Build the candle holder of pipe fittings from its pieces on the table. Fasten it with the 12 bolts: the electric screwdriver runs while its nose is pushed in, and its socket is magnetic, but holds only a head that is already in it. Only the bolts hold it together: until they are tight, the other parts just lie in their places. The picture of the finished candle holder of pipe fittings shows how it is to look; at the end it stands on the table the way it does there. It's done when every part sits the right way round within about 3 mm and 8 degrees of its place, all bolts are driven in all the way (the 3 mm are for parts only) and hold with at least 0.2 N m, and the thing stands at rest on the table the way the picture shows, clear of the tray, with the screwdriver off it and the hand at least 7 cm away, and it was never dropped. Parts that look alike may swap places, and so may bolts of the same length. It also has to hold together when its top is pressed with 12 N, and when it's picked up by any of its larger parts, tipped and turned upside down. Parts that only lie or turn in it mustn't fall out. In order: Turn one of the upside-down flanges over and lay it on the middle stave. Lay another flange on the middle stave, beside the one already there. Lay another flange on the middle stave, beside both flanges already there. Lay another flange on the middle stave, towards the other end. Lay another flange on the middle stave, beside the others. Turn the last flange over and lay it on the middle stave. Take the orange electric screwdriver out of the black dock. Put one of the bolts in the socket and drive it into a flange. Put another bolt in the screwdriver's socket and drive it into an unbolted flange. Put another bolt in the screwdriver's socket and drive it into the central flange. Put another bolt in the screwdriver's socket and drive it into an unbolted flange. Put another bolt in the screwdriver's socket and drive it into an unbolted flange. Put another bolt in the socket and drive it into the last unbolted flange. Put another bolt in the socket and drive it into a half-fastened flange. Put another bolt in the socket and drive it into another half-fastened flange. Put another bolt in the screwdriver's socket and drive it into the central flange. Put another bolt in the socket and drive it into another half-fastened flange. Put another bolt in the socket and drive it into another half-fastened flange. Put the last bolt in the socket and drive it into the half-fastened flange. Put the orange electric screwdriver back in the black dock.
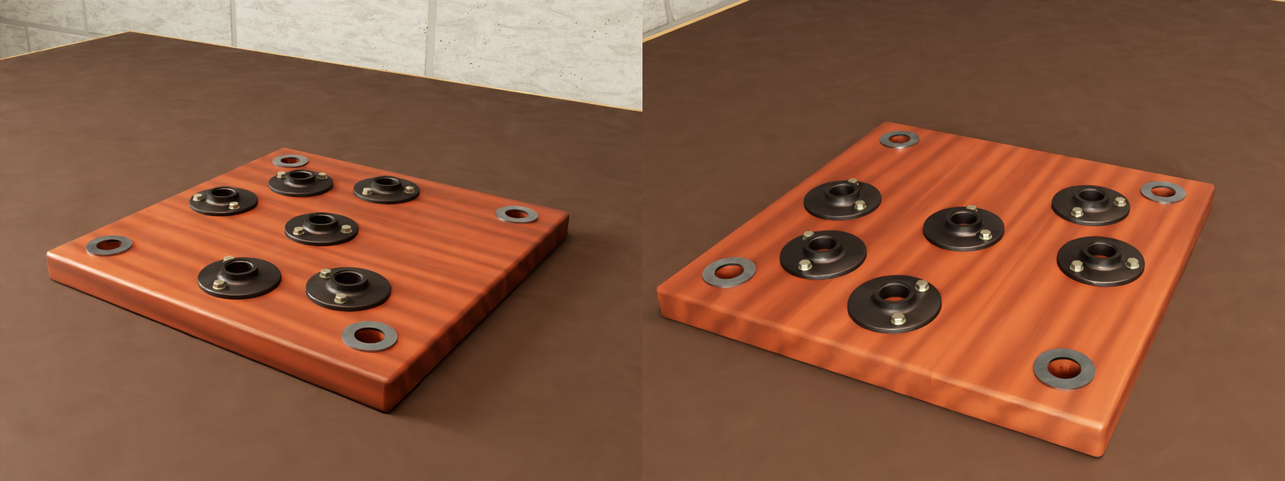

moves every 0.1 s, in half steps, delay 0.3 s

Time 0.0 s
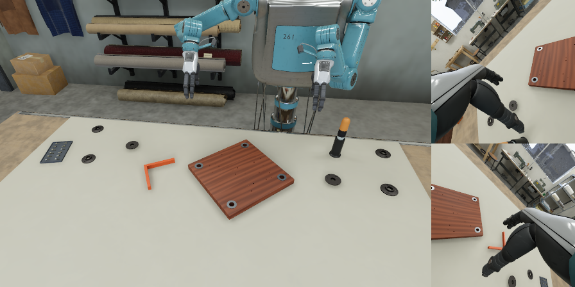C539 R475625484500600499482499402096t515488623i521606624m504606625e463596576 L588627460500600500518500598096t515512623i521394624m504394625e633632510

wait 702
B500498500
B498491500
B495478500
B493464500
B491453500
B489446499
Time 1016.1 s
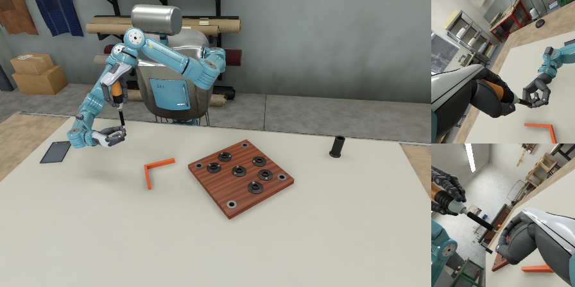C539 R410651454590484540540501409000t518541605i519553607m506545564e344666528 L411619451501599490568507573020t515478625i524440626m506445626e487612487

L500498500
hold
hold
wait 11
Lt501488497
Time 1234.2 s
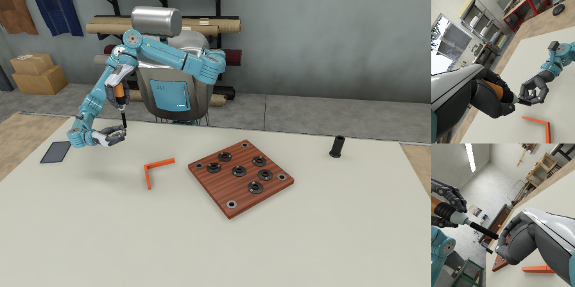C539 R410651454590484540540500409000t518540606i519553608m507544564e343667527 L411624456504599484551512585021t515477624i524439625m506444626e489607487

L500498500498506499500
L499498502499512497500
L499498502499514497500
L499500502499512497500
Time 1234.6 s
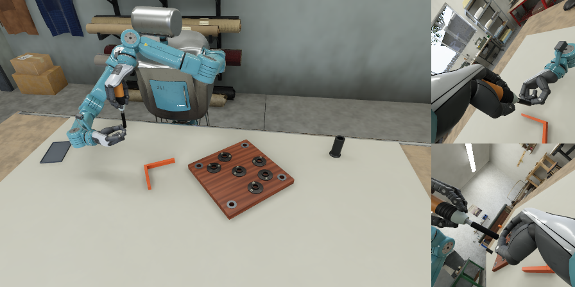C539 R410651454590484540540500409000t518540606i519553608m507544564e343667527 L411624455504599486544511589021t515477624i524439625m506444626e488607487

L499498502
L499496502
L501492503
L501486503
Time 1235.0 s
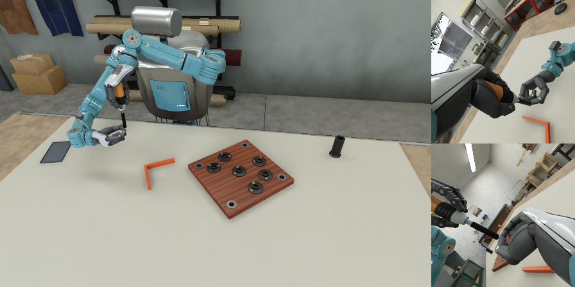C539 R410651454590484540540500409000t518540606i519553608m507544564e343667527 L411624456504599484552512585021t515477624i524439625m506444626e489607487

L503480499
L502476494
Rt500503499i501497498 L501480490
L497486489
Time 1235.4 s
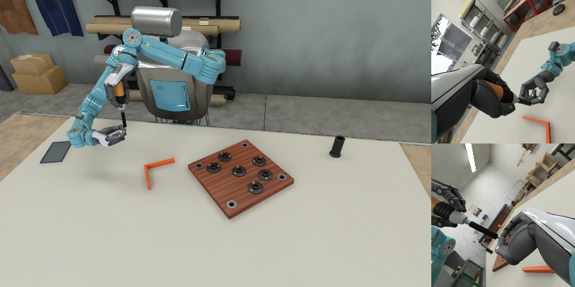C539 R410651454590484540540500409000t518539606i519553608m507544564e343667527 L411623456504599484552512584021t515477624i524439625m506444626e489607487

L499492491
Lm500503498
hold
hold
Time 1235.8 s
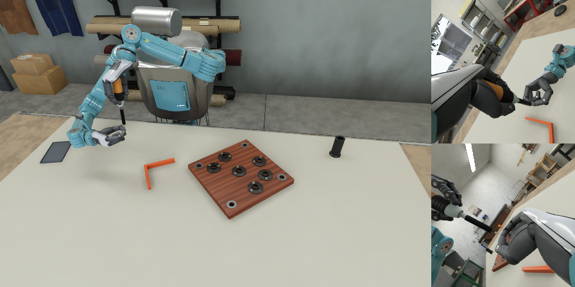C539 R410651454590484540540500409000t519541605i519552608m507544564e343667527 L411619454504599484553511584021t515477624i524439625m506444626e488605488

hold
hold
hold
hold
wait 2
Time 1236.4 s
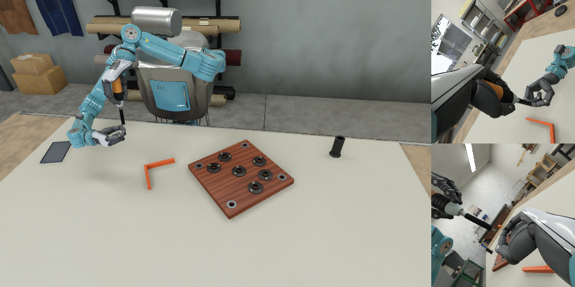C539 R410651454590484540540500409000t518541605i520552608m507544564e343667527 L411619453504599484553512584021t515477624i524439625m506444625e488605488

hold
hold
hold
hold
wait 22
